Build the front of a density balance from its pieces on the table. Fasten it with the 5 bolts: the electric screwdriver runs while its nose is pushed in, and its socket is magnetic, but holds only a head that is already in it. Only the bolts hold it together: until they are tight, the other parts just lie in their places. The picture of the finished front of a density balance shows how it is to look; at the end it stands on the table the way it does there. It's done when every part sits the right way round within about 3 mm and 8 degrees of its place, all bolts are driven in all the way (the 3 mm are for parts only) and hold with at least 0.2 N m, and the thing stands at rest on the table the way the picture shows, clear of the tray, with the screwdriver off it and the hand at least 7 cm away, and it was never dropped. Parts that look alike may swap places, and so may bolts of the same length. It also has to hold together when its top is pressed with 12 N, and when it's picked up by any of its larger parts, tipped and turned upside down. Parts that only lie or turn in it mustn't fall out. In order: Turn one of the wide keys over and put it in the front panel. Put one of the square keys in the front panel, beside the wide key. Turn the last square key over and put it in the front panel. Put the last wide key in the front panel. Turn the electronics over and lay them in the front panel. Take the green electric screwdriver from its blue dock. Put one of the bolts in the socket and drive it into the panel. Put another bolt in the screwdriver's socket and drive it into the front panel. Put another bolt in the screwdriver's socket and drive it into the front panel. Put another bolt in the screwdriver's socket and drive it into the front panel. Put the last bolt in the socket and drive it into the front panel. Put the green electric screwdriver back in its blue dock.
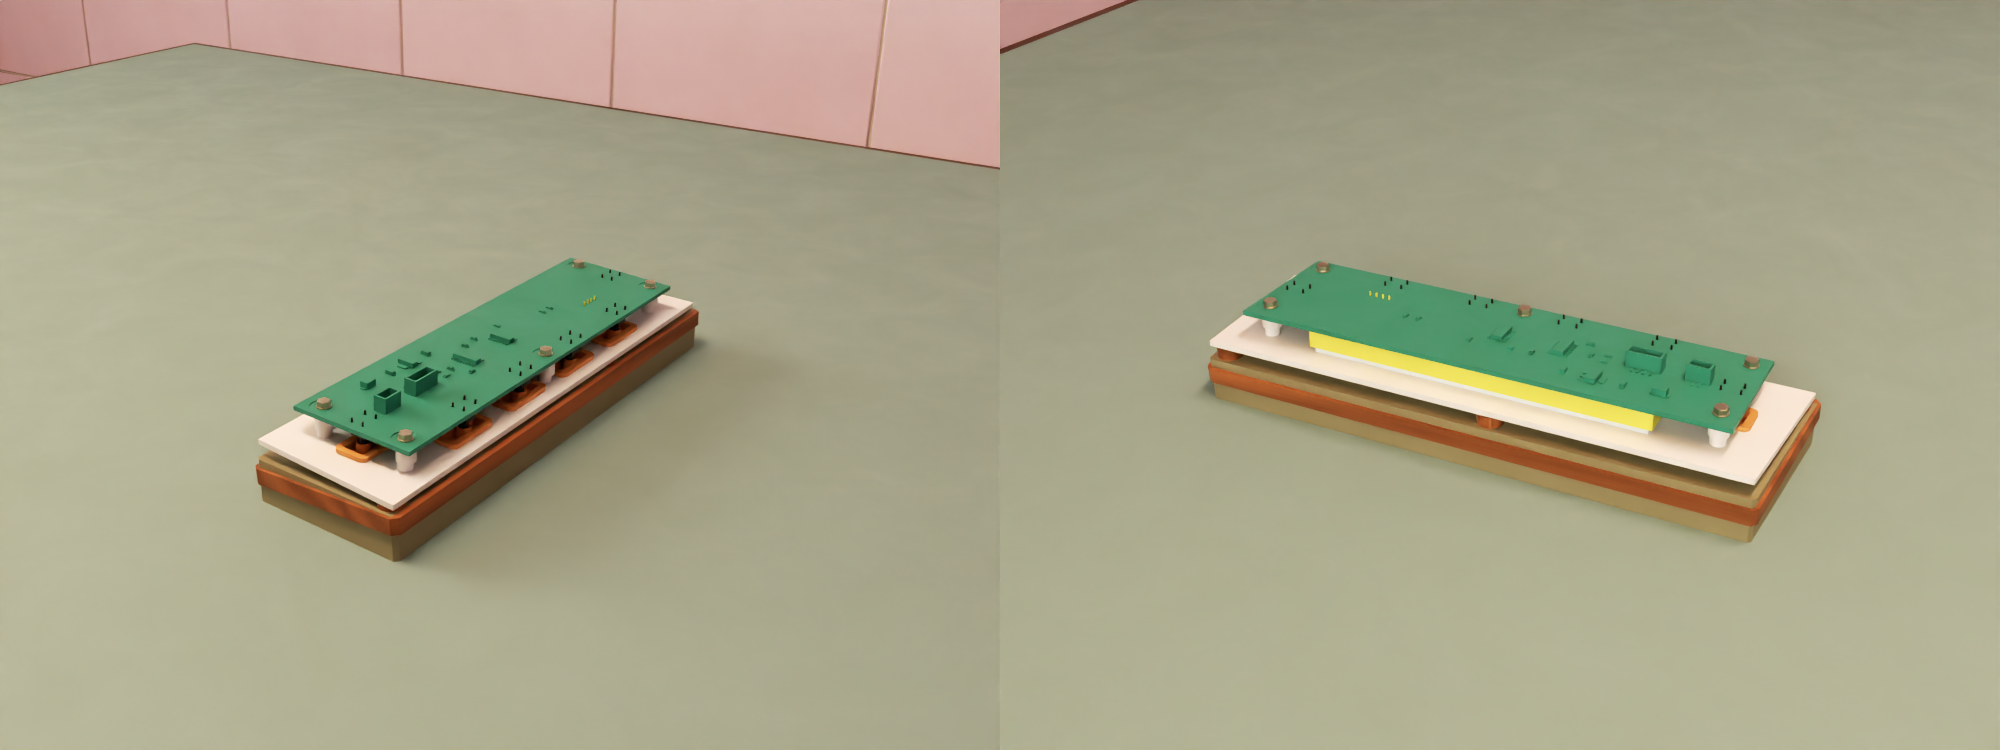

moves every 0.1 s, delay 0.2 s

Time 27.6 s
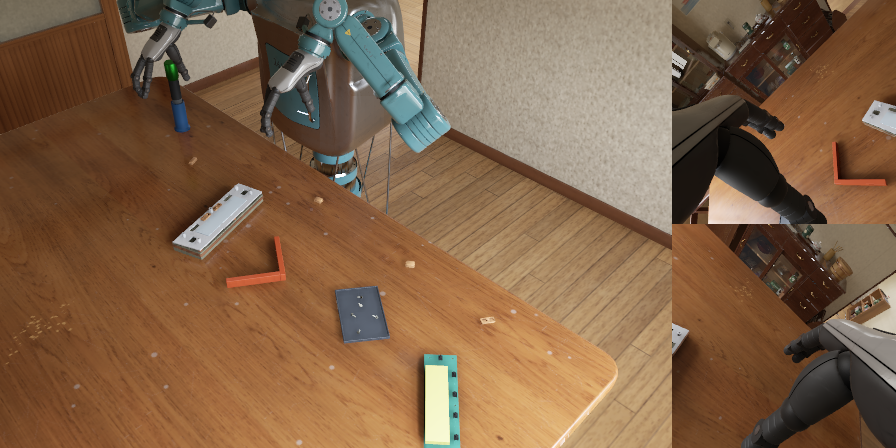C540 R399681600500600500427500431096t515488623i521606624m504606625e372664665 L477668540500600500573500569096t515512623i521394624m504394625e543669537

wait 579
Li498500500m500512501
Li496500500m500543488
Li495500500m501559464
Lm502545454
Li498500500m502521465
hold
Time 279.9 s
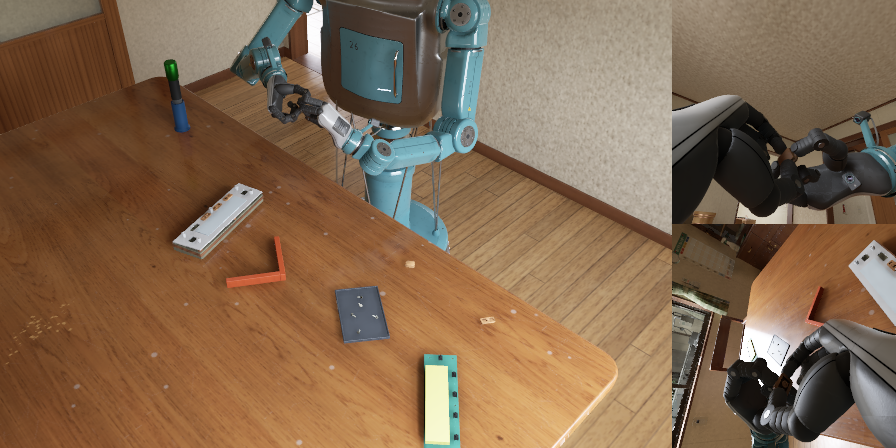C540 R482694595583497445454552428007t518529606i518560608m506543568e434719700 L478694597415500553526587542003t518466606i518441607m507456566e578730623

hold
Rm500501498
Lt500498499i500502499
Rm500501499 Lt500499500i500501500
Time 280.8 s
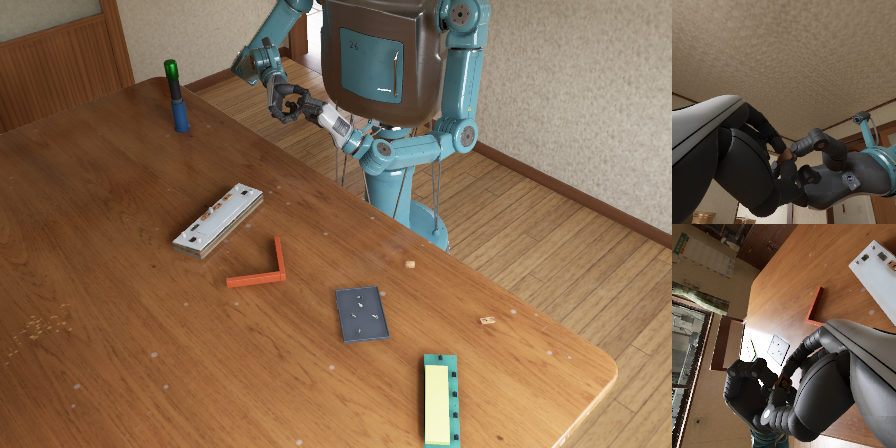C540 R482694595583497445454552428008t517529606i518559608m506545563e434719700 L478694597415500553526587542004t518467606i518440607m507456566e578730623

Lt499508501i499492500m500501505
Lt499505500m500500506
Rt501503498 Lm500500505
hold
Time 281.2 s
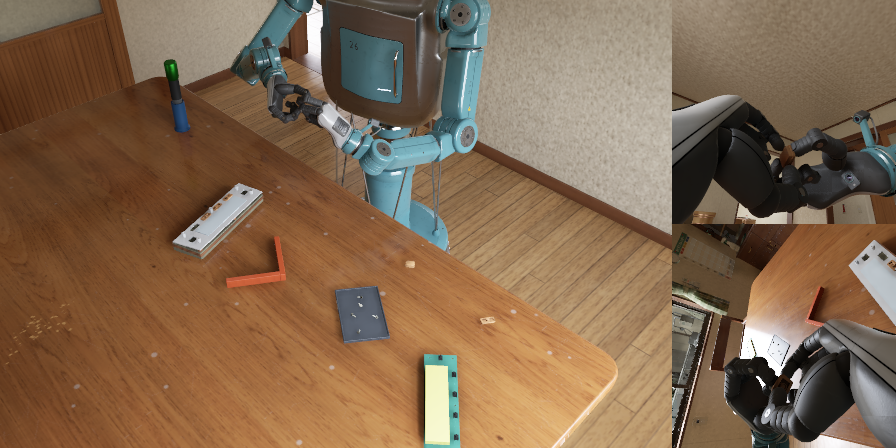C540 R482694595583497445454552428006t517530607i518557607m506545562e435719700 L478694597415500553526587542014t517474607i517433607m507457568e578730623

Rt500503498 Lm499500502
hold
hold
Lm500500501
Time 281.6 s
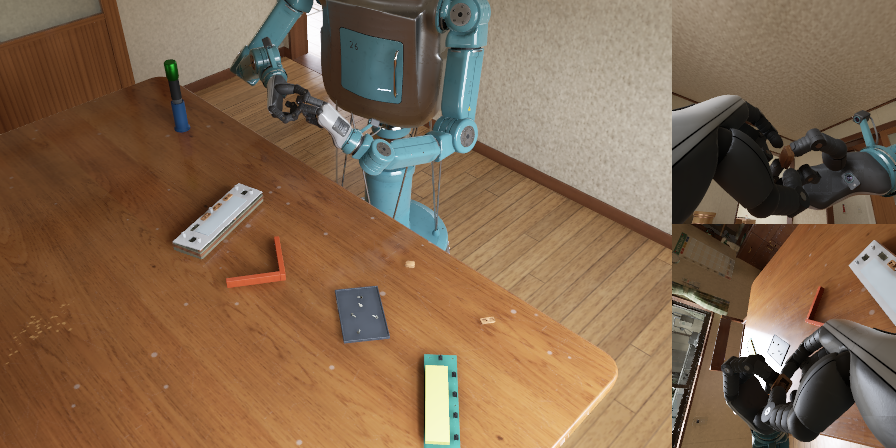C540 R482694595583497445454552428005t518531607i518557607m506545562e435719700 L478694597415500553526587542018t517476606i517430607m507457573e578730623

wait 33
R499500500 L501500499
L504501498
L507501495e508498495
R500501500 L510500493
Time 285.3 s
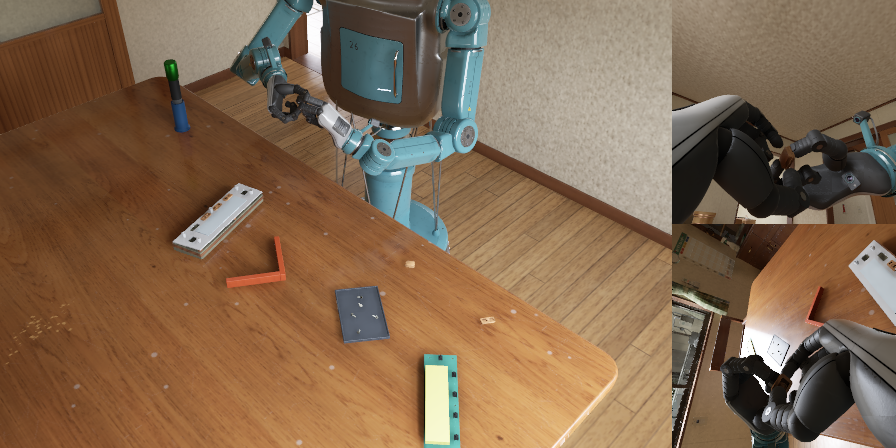C540 R482694595583497445454552428005t518531607i518558608m506545562e434719700 L478694597415500553526587542018t517476606i517430607m506456574e578730623

R496504500501499503500 L515500490
R490508500503497508500 L519500489499501499500
R487511498504495513500 L523499487496502496500
R486514497504494515500 L525498486493503493500
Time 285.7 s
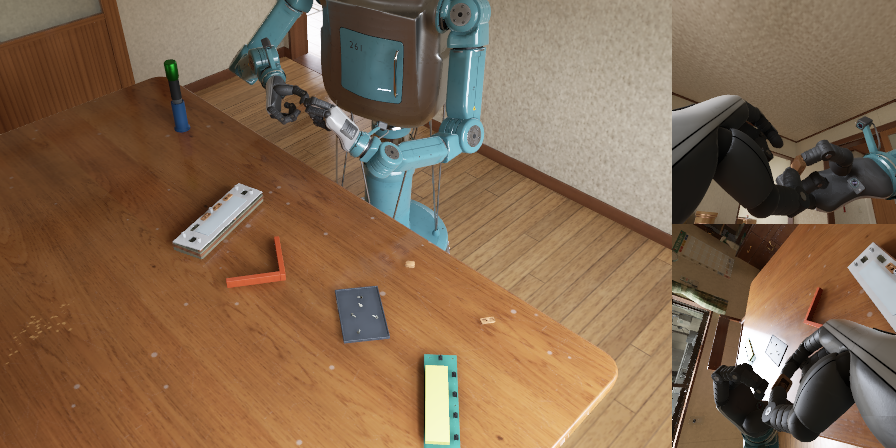C540 R480696595584500446453552428005t518531607i518558608m506545562e434718701 L483694593415500553526587542018t517476606i517430607m506456574e582729621

R485515497505494516500 L527496486487505488500
R484515498505494517500 L529496487481507483500
R484516497505494517500 L530496487478507480500
R484517496506494517500 L530495488478508479500e531458463
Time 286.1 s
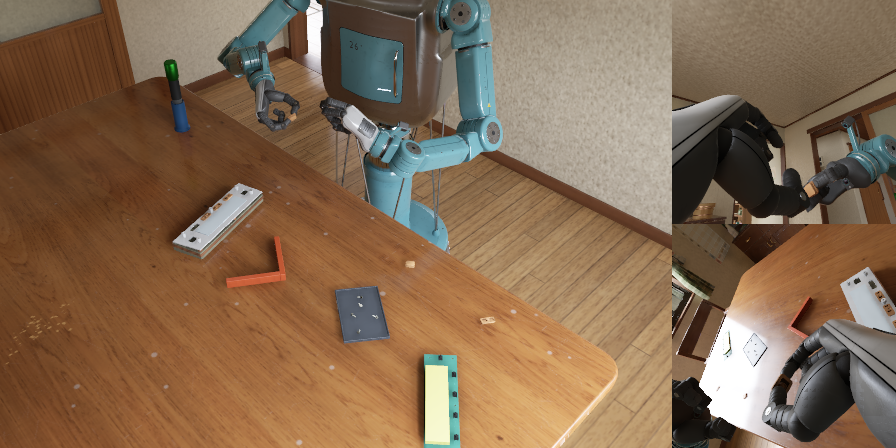C540 R474702594586522454449545427005t518531607i518558608m506545562e427711699 L495694588420520556541587527018t517476606i517430607m506456574e592724613

R483516496506494517500 L530496489477508479500
R483515496505494517500 L530497489477508479500
R484515496505494517500 L530496489477509479500
R484516496505494517500 L530495489477509479500
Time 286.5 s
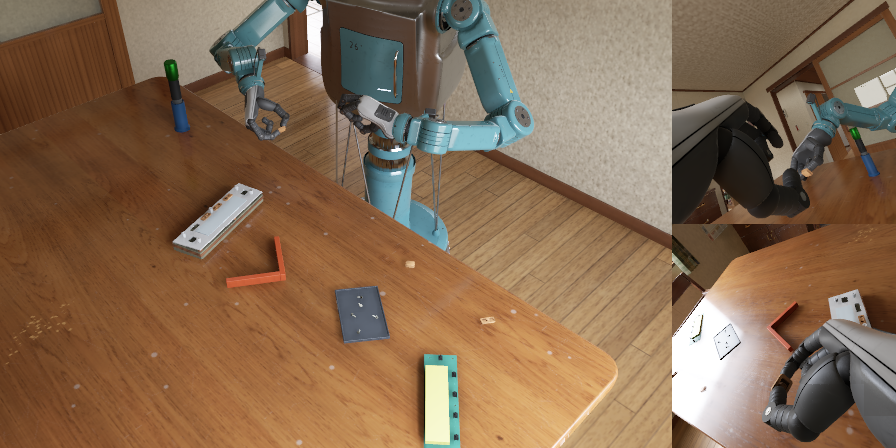C540 R467711593581547464445537425005t518531607i518558608m506545562e422705696 L508694583439561550568573494018t517476606i517430607m506456574e605707598

R484516496505494517500 L529498490477508479500
R484516497505494517500 L527501492477508479500
R485517498505495517500 L525507493478506479500
R485518497505495517500 L524512492479503479500
